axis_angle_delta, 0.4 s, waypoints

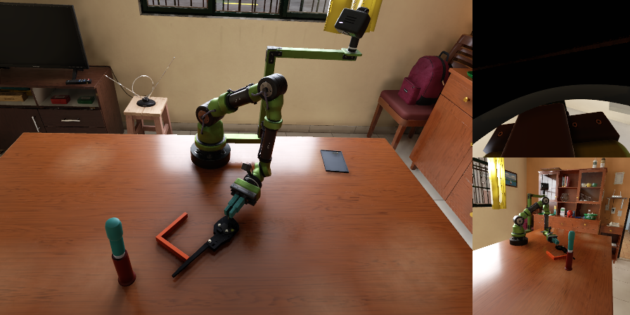R 363 71 52, 80 -58 -17, 59 81 0, 8. Camera 1037 26 797, -79 7 -61, 4 100 5

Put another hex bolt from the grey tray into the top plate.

position: 0.0 0.0 -0.8; rotation: 0.24 0.45 -0.86 0.5; gripper: 0.0
